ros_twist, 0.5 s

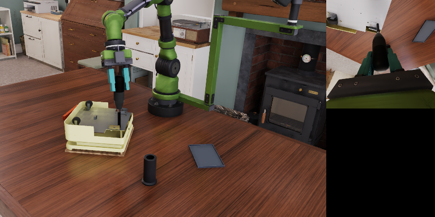R 396 122 1003, 15 32 -93, -90 43 0, 37. Camera 1057 870 1362, -70 -59 -40, -66 75 5

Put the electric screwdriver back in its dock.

twist: {linear: {x: -0.001, y: 0.000, z: 0.049}, angular: {x: 0.00, y: 0.00, z: 0.00}}
gripper: {position: 0.027}
